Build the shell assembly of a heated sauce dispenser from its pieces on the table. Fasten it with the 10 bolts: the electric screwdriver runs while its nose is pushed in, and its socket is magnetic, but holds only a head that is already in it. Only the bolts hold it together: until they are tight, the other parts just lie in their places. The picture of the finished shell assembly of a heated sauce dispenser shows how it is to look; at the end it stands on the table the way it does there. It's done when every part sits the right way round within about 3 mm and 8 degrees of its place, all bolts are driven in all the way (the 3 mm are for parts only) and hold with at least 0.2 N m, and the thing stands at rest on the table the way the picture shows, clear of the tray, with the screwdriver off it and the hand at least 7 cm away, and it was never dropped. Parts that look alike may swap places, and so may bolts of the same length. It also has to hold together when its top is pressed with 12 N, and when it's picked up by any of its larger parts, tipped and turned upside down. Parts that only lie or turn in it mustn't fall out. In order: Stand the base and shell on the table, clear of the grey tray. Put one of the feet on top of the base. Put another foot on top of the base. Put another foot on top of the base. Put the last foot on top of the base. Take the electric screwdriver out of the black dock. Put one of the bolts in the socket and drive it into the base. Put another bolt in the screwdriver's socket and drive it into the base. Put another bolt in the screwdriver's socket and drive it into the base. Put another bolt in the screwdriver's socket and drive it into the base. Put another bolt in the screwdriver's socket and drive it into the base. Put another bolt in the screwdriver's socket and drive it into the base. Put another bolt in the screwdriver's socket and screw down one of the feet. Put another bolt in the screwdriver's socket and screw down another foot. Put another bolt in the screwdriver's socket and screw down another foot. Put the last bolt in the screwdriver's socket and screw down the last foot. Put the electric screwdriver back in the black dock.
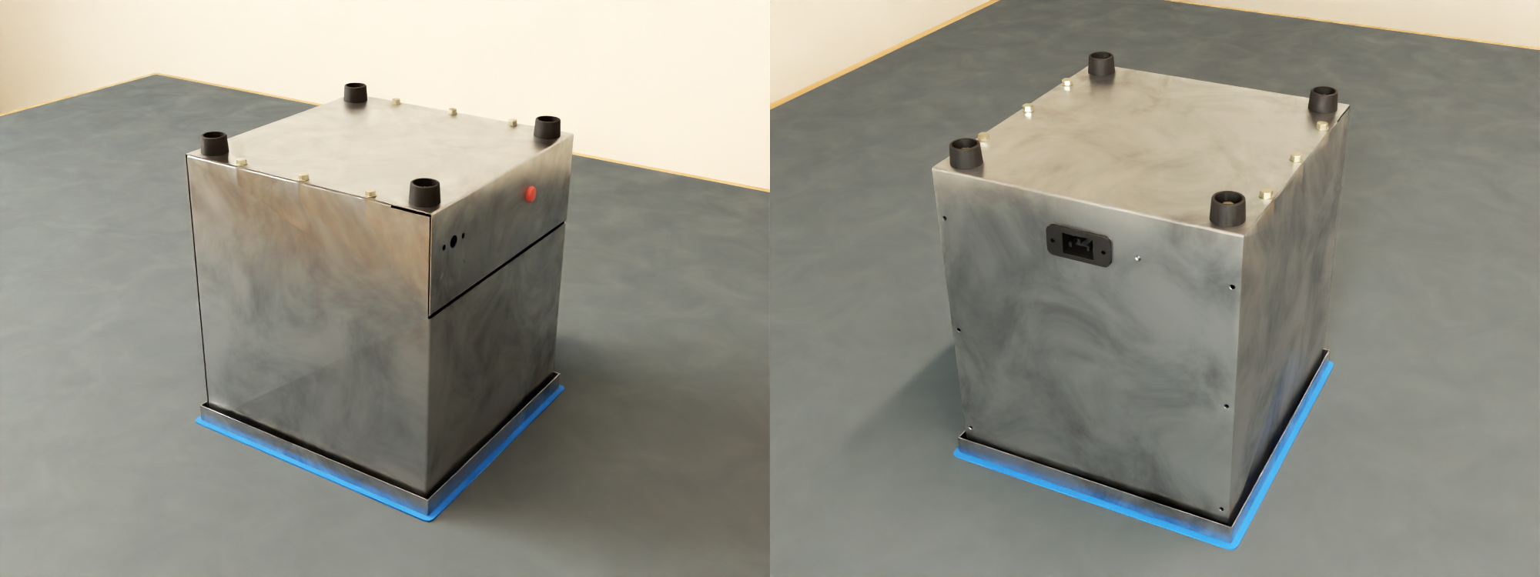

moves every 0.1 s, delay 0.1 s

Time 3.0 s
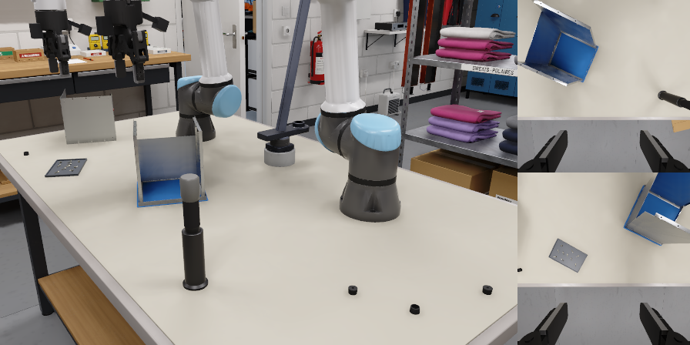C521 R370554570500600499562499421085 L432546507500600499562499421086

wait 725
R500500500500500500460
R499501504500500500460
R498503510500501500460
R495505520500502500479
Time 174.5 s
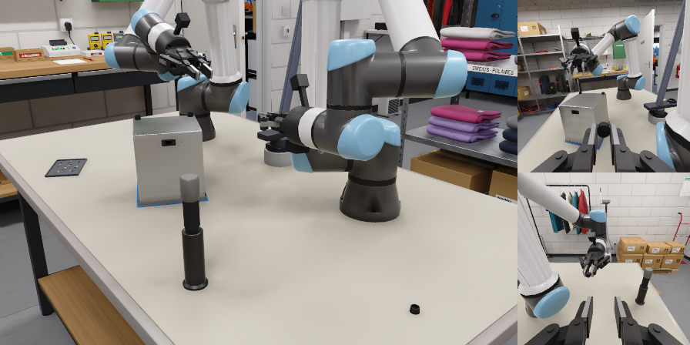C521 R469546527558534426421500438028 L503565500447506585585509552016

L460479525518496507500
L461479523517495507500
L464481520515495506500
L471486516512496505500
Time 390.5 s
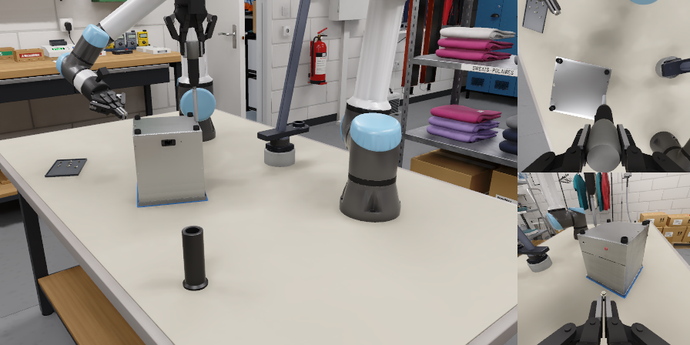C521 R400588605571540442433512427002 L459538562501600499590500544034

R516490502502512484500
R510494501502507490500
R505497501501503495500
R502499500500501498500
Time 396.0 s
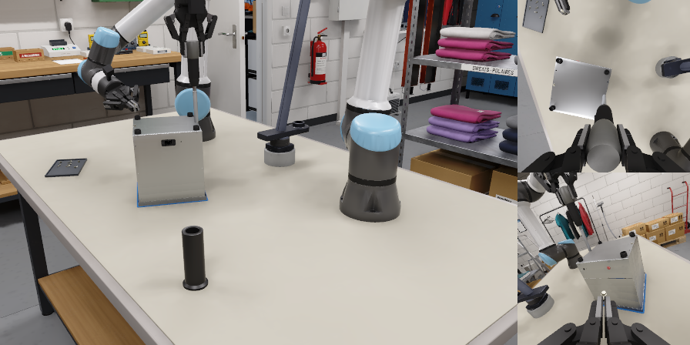C521 R408584606566526430425533442002 L459538562501600499590500544034

L500478499
L500481499
L500487499
L500493499
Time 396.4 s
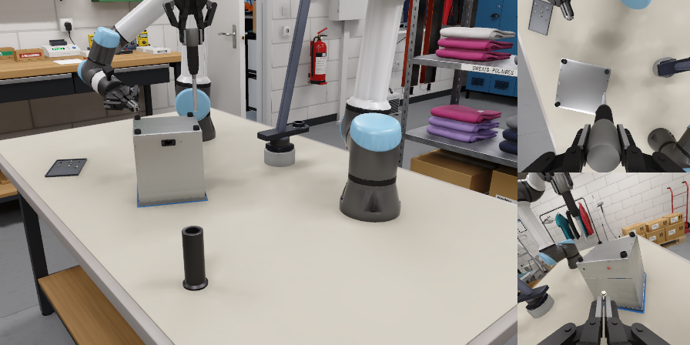C521 R408584606566526430425533442002 L459530562500600499590500544034

hold
hold
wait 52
L497499503
L493499507
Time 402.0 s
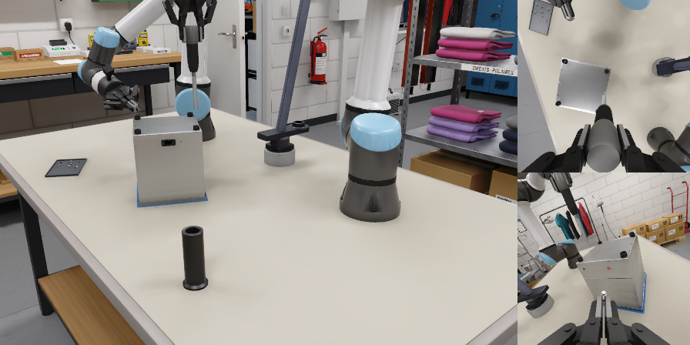C521 R408584606566526430425533442002 L459529562501600499590500544034

L484499513500499500500
L474498520500498500500
L467498525500497500500
L463498529500497500500
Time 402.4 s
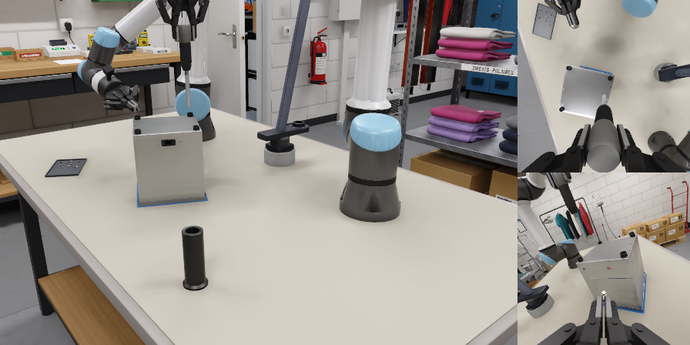C521 R408584606566526430425533442002 L452529567501600499589500545034

L461498531501497500500
L460498531
L459498530501498501500
L460499530500497501500
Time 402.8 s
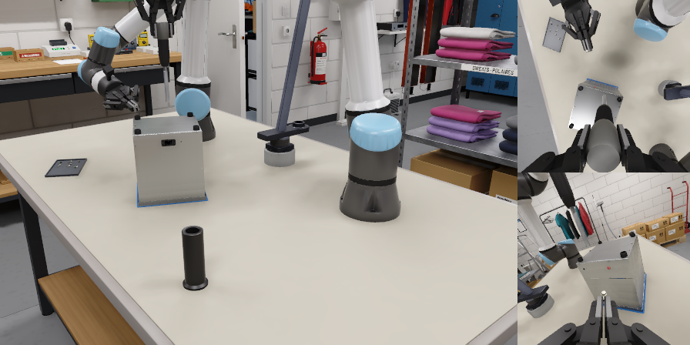C521 R408584606566526430425533442002 L435528580501600498587500549034

L460498531500497500500
L461498531501497500500
L465500528501497500500
L469502523
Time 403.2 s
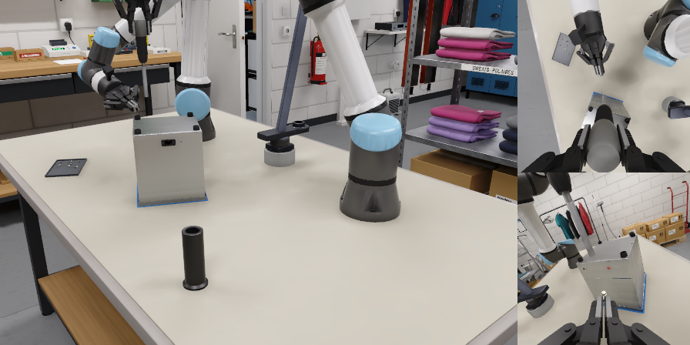C521 R408584606566526430425533442002 L418527594501600498585500553034

L480506514500499500500
L493509505
L499507501
hold
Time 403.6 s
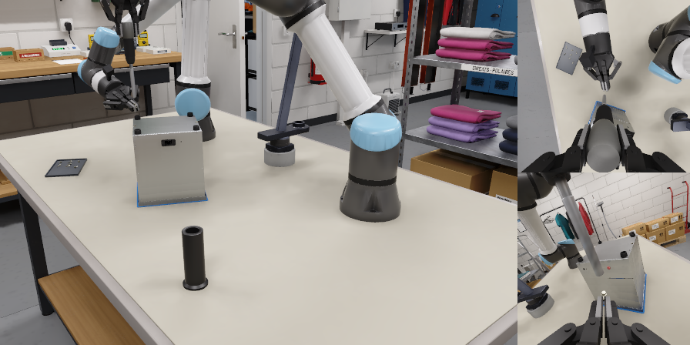C521 R408584606566526430425533442002 L409530600501600498584500555034

hold
hold
L500499500
hold
hold
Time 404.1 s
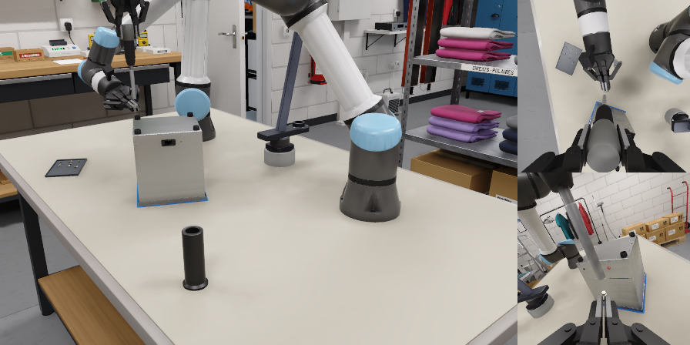C521 R408584606566526430425533442002 L409530600501600498584500555034

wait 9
L500500503
L499502507
L499505507
L499506505
L499505503
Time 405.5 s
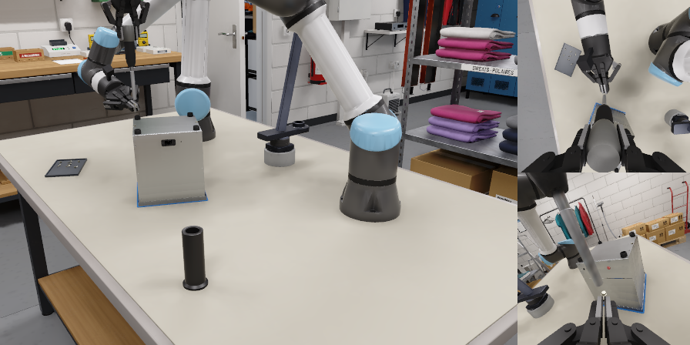C521 R408584606566526430425533442002 L409532603501600498584500555034

L500503501
L500502500
L500502500
hold
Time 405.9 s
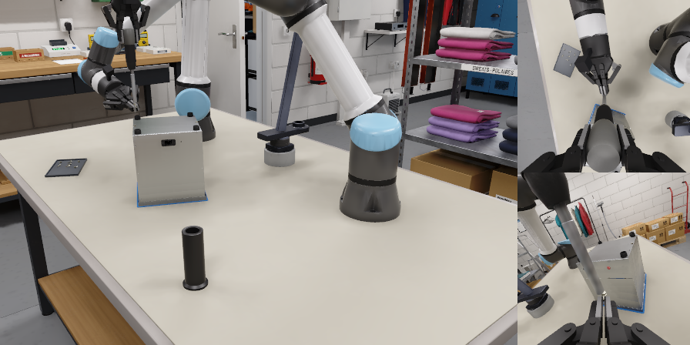C521 R408584606566526430425533442002 L408534603501600498584500555034

R500499500 L500501499
hold
L499501499
hold
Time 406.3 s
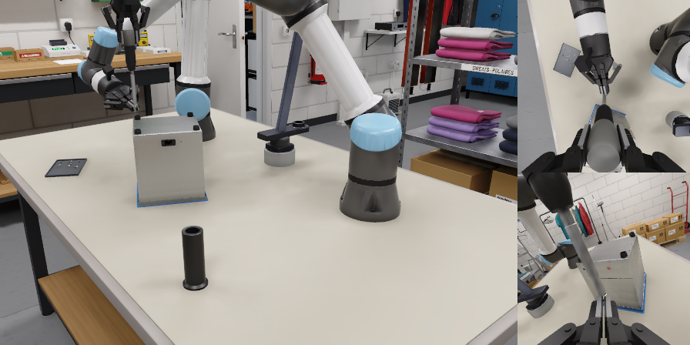C521 R408583606566526430425533442002 L408534603501600498584500555034

L499501499
L499500499
L498501499
hold
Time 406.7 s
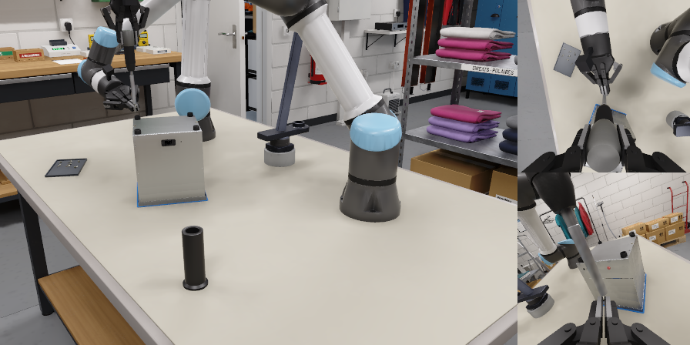C521 R408583606566526430425533442002 L408535603501600498584500555034

L498500499
R500499500496500504500
R499500499492500509500 L499501500
R498500499491500512500
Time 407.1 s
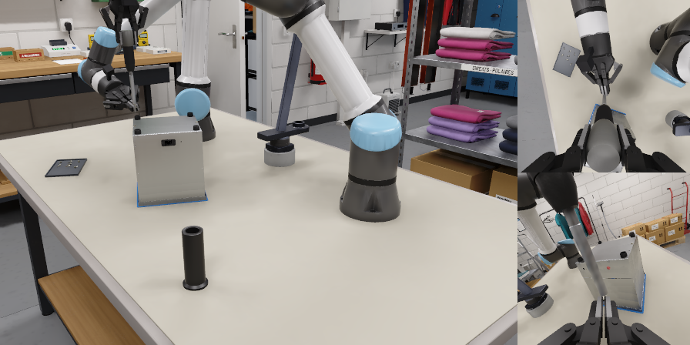C521 R408583606566526429425530441002 L407535602502600499584499555034

R498499499490500512500
R499499499490500512500 L501500500
R499500499491500511500
R499499499494500507500 L500500501500505501500
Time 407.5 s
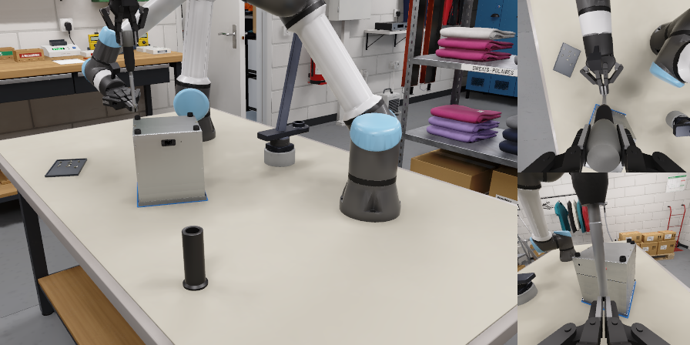C521 R407584605561527425421507439002 L408535602501600499584499555034

R500500500498500503500 L500500501500511501500
L500500501500514501500
L499500501500514500500
L499500501500513500500
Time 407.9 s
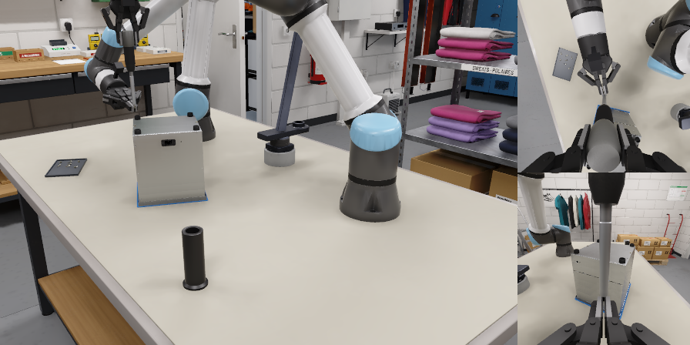C521 R407584605559528424421499439002 L408535603500600498590500543034

L500500500501513501500
L500499500501509501500
hold
hold
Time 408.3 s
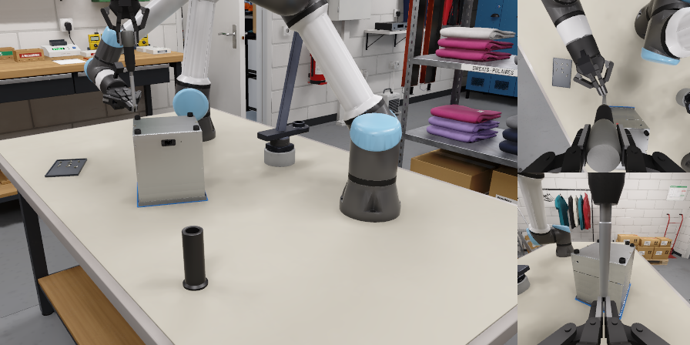C521 R407584605559528424421499439002 L408535603500600498597500526034

L500500500
hold
hold
hold
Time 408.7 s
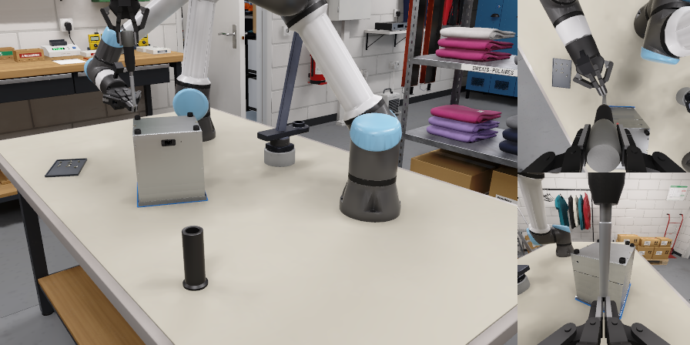C521 R407584605559528424421499439002 L408535603500600498597500526034

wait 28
R500499499500500500505
R500499499500500500503
R500500500
hold
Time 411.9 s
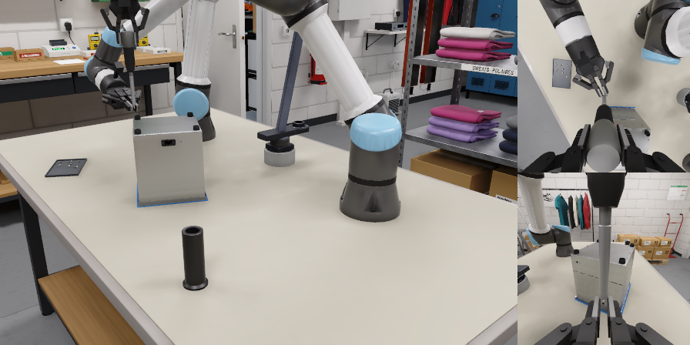C521 R407583605559528424421499439008 L407535603500600499597500526034

hold
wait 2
L500496500
L500492500
R498499502 L502489494
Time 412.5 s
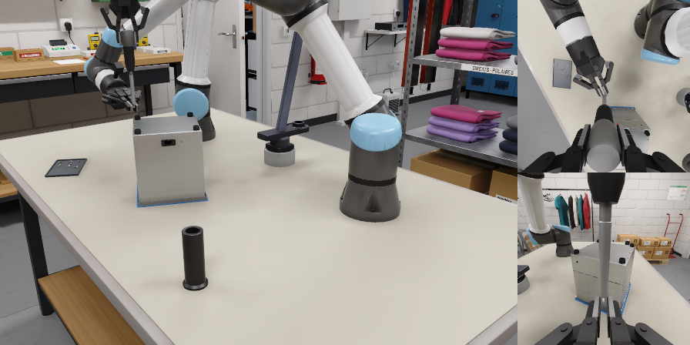C521 R407584605559528424421499439008 L407534603500600499597500526034

R495497506 L504490484
R488499511502500502500 L507491472
R479502514507501505500 L510495463
R472510510514501509500 L511498458
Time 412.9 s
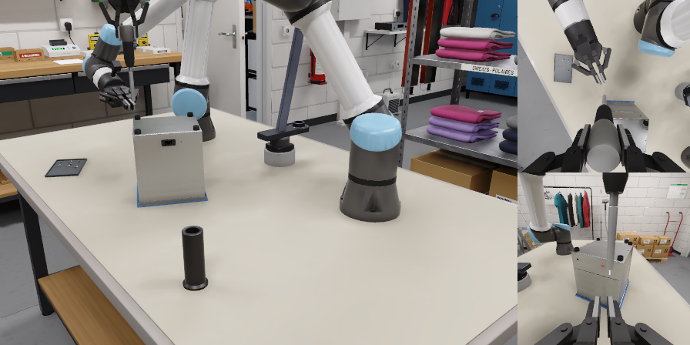C521 R403583609558531424421499439008 L410531594500600499597500526034

R468519503521501514500 L511499456
R465524499525502518500 L511498455
R463526499527503520500 L510498455
R462526499527503520500 L509500461
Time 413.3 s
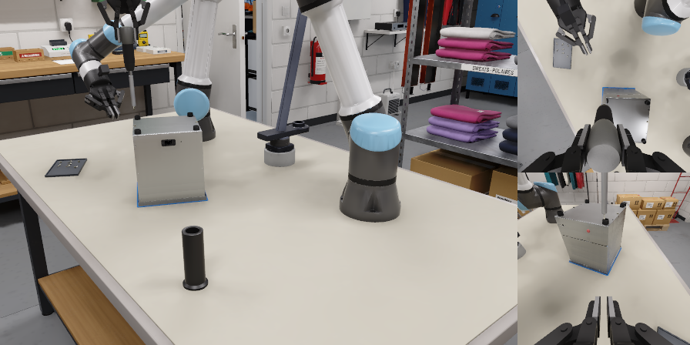C521 R388592610547564438420501440008 L415531575500600499597500526034

R463524499527504520500 L508503470
R462524499527504520500 L505506480
R461524499527503521500 L501508492
R461524499527503521500 L500506499
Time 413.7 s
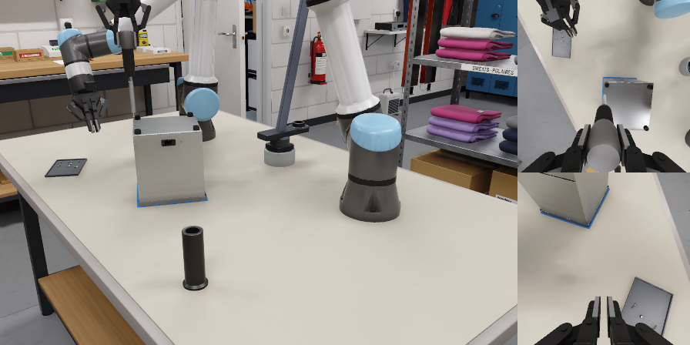C521 R372603610523592469417502444008 L417533563500600499597500526034

R463523499526503521500 L500502501
R463523499526503521500
R462523499527503521500
R465522499525502519500
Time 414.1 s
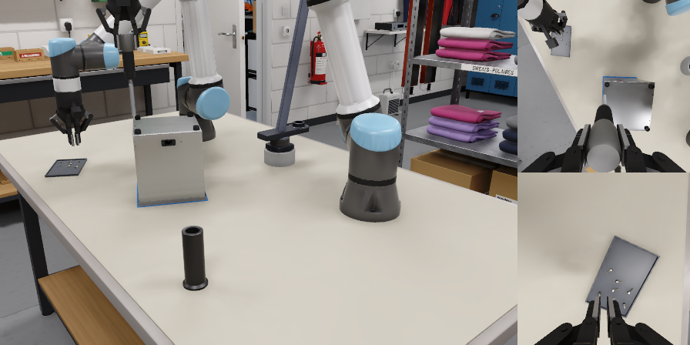C521 R355613610495600507415499447008 L417534563500600499597500526034

R471519499521502516500
R478514500517501513500
R486509500511501509500
R493505499506500505500
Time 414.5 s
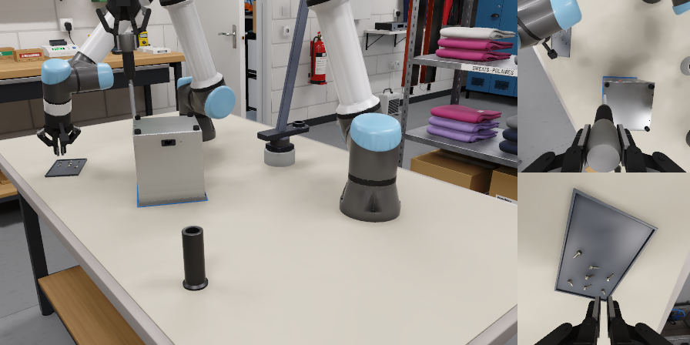C521 R343620611476591534414497449008 L417534563500600499597500526034

hold
hold
R500500499500500501500
hold
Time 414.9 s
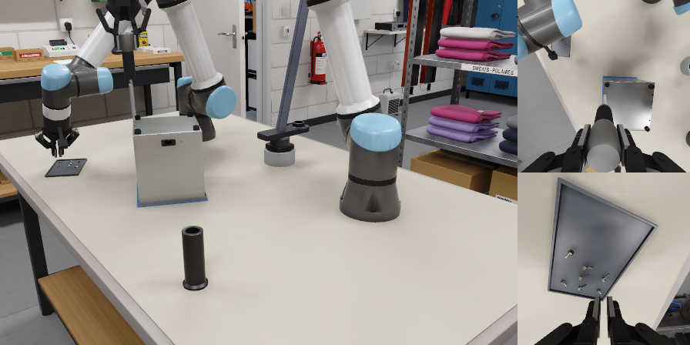C521 R342621610473589538414496449008 L417534563500600499597500526034

hold
hold
hold
hold
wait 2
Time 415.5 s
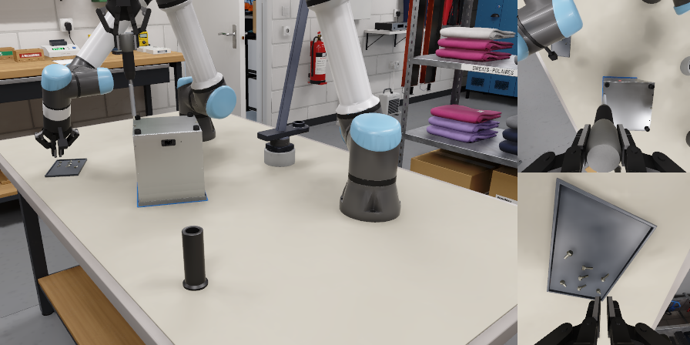C521 R342621610473589538414495449008 L417534563500600499597500526034

hold
hold
hold
hold
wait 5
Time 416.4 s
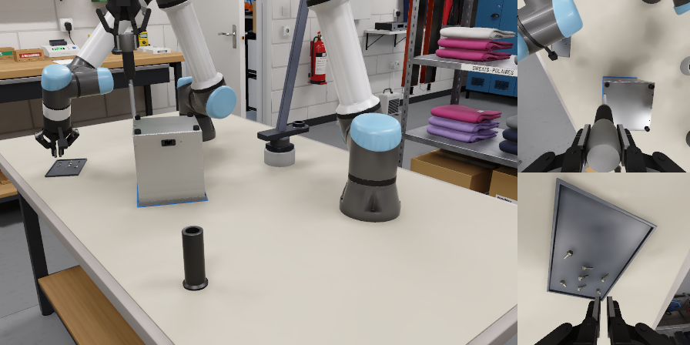C521 R342621610473589538414495449008 L417534563500600499597500526034

hold
hold
hold
hold
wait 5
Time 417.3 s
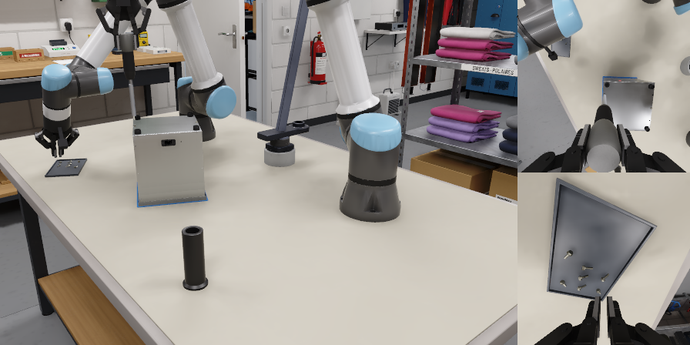C521 R342621610473589538414495449008 L417534563500600499597500526034

hold
hold
hold
hold
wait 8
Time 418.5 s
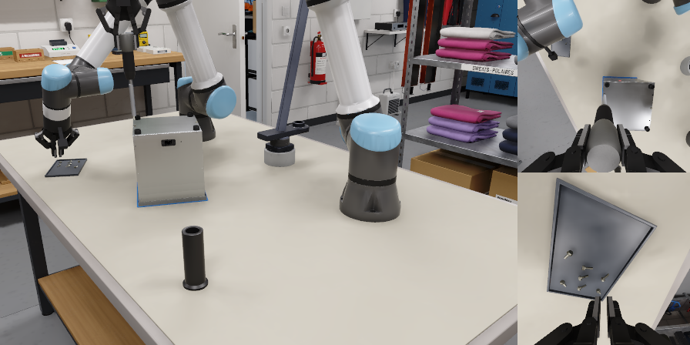C521 R342621610473589538414495449008 L417534563500600499597500526034

hold
hold
hold
hold
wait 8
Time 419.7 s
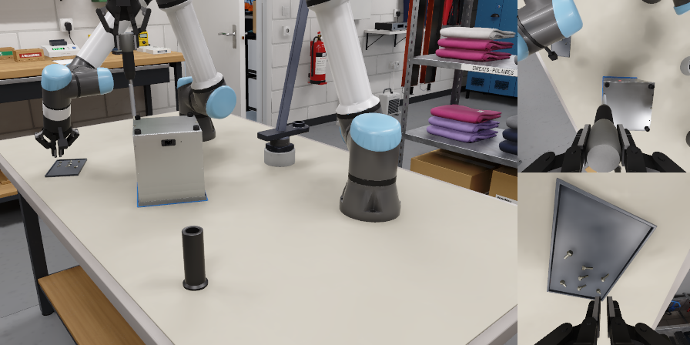C521 R342621610473589538414495449008 L417534563500600499597500526034

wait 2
R500502501
R500506501500501500500 L499500502
R500511501500502500500 L499502504
R500512500 L499502503
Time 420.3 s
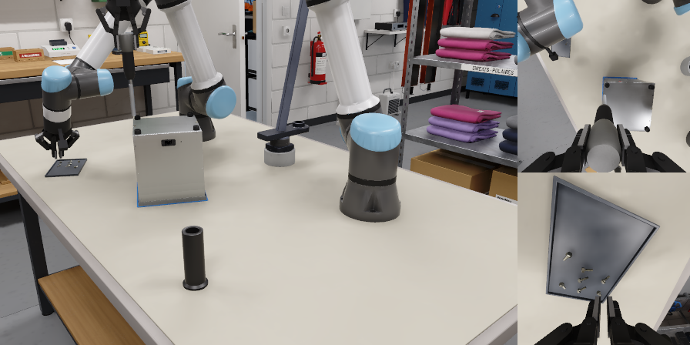C521 R342623610473589538413495450008 L417534564500600499597500526034

R500509500 L500501500
R501506500 L500501500
R501503500 L500501500
R500502500
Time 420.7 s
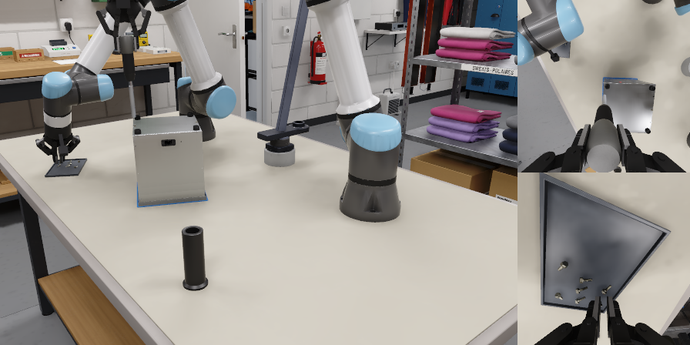C521 R342627611474589538413495451008 L417535564500600499597500526034

R500502500
R500502500
R500502499 L500500500
R500502499
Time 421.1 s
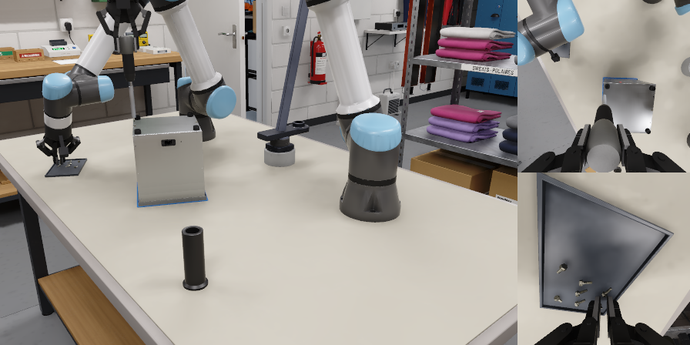C521 R342628610474589538413495451008 L417535564500600499597500526034

R500502500
hold
R500503500500501500503 L500500500
R500503500500501500503 L500501500
R501503500500500499495 L500501500
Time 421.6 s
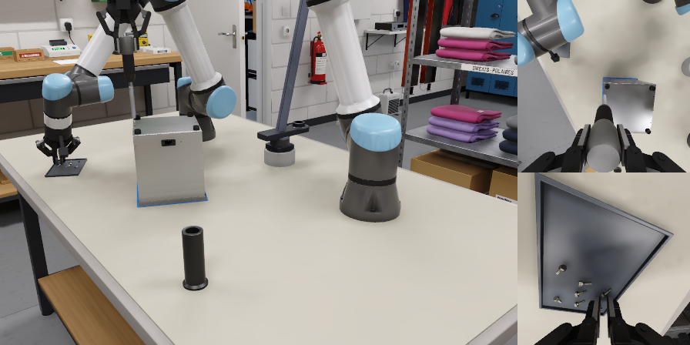C521 R342628610473588538413495451011 L417536564500600499597500526034

hold
hold
R500502501500500500495
hold
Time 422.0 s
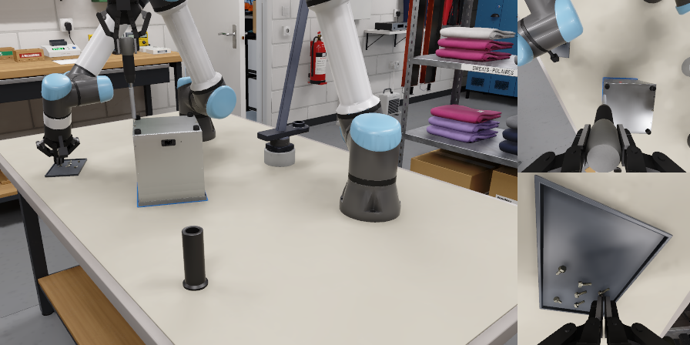C521 R342628610474589538413496451002 L417536564500600499597500526034

hold
hold
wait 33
R500499501 L501500500
R500494500 L501501500
